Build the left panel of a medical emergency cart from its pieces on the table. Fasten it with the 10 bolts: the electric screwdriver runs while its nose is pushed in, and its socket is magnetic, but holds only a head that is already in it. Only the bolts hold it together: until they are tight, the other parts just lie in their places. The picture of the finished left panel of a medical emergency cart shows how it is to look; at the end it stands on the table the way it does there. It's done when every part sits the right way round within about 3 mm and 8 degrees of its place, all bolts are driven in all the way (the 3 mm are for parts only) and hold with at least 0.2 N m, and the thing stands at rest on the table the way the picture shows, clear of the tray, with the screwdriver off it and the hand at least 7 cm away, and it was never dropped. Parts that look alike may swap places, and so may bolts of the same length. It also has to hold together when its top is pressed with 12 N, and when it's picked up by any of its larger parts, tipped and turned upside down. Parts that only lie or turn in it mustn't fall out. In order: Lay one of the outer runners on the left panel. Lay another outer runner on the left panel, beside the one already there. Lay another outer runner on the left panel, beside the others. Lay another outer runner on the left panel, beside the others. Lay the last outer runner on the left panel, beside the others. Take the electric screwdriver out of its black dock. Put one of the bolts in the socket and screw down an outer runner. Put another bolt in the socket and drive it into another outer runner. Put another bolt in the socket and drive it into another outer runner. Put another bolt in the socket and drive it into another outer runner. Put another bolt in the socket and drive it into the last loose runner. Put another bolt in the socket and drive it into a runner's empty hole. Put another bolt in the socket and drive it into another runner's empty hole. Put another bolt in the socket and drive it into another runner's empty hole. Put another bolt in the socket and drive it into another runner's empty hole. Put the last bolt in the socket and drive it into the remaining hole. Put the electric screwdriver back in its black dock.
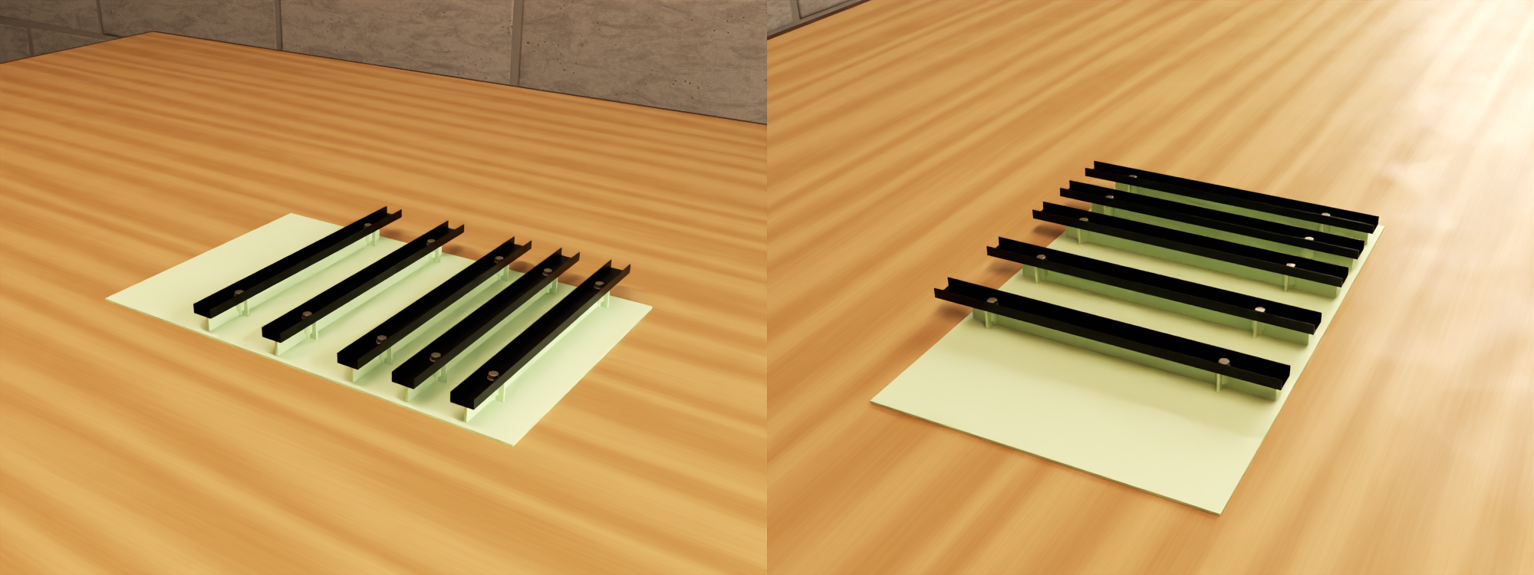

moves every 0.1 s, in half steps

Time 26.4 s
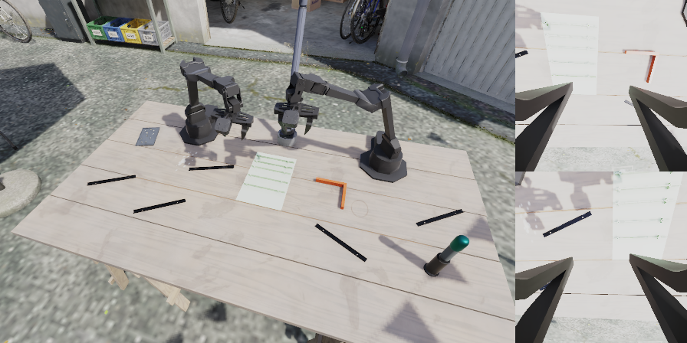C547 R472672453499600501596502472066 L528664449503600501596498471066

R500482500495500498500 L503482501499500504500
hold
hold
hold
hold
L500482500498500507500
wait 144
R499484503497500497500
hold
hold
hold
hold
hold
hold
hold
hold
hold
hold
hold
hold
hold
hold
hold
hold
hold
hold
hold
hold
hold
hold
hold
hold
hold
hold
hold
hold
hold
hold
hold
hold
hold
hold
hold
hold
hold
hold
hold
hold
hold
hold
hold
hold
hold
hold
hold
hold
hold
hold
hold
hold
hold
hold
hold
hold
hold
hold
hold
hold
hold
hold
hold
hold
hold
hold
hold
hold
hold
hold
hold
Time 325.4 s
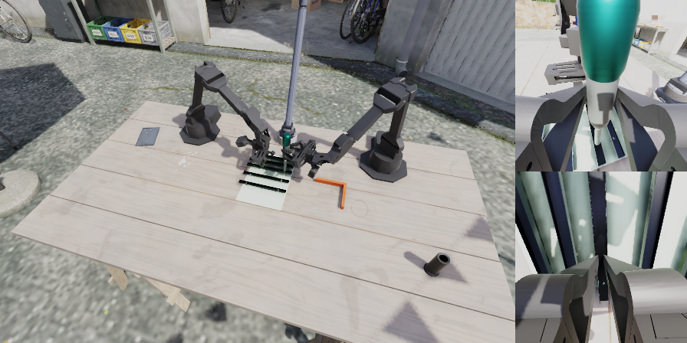C547 R499729470505600499469500405006 L519698464420528554556500583029

L497488497
L497488499
L497488503502500506500
L498490505
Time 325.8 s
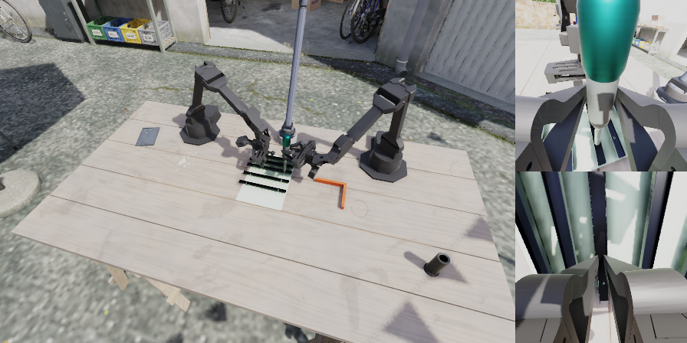C547 R499729470505600499469500405006 L519698464420527553556500583029

L498490507
L498490507
hold
hold
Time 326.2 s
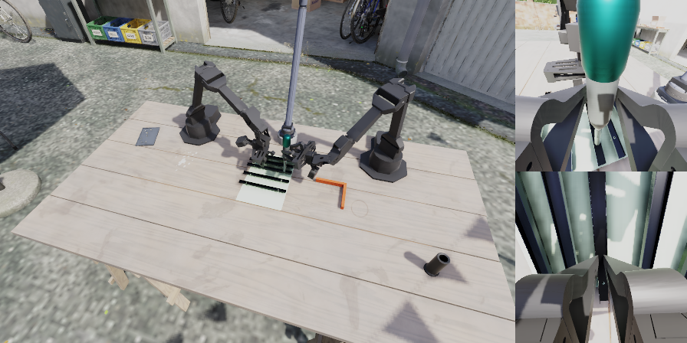C547 R499729470505600499469500405006 L519699464420527553555500583029

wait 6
L495482504
L492476503500500506500
L491478503
L492484507499502504500
L494494508501502502500
L499506509499504498500
L501512510
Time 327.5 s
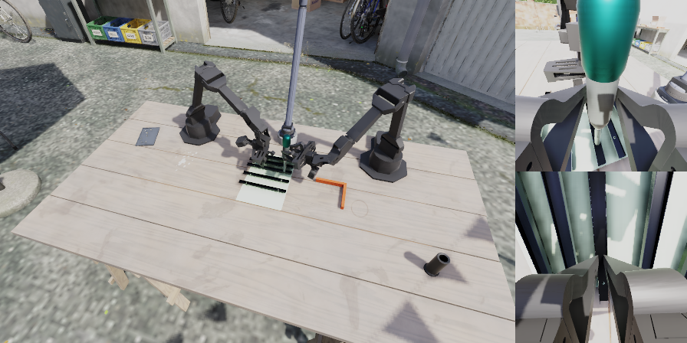C547 R499729470505600499469500405006 L519699464420527553555500583029

L501516510497504497500
L503518509
L503520509496502495500
hold
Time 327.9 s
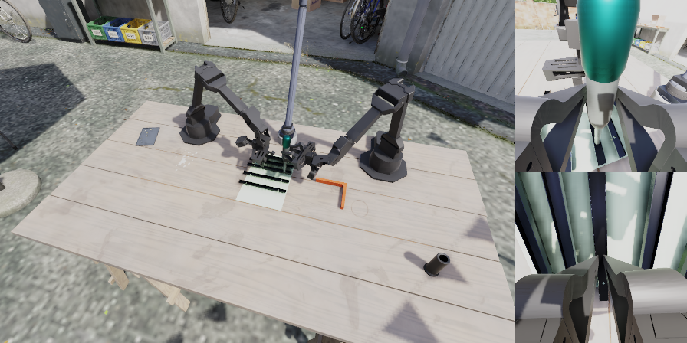C547 R499729470505600499469500405006 L519700464420527553555500583029

L503518508498502494500
hold
hold
L503516508499502496500
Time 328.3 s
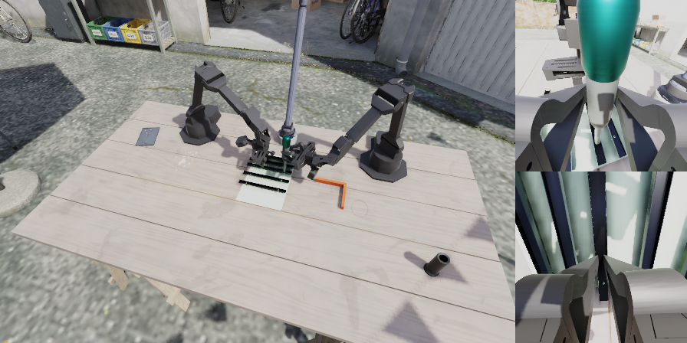C547 R499729470505600499469500405006 L519700464420527553555500583029

hold
L505516507
hold
hold
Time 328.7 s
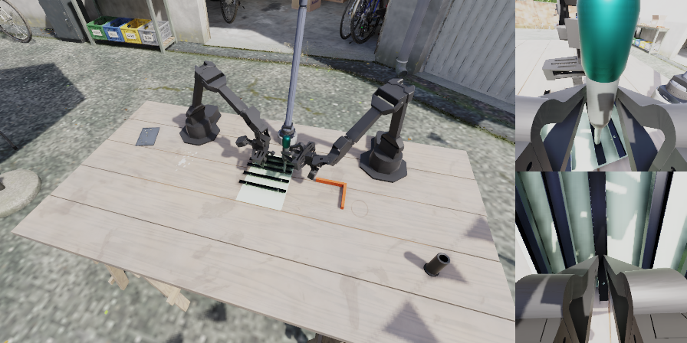C547 R499729470505600499469500405006 L519700464420527553555500583029

hold
hold
hold
hold
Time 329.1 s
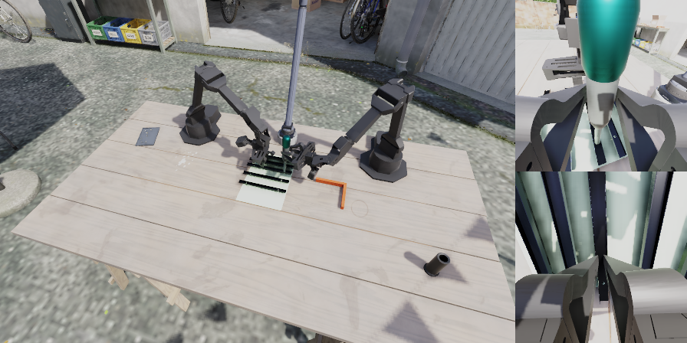C547 R499729470505600499469500405006 L519700464420527553555500583029

hold
hold
hold
L504514505
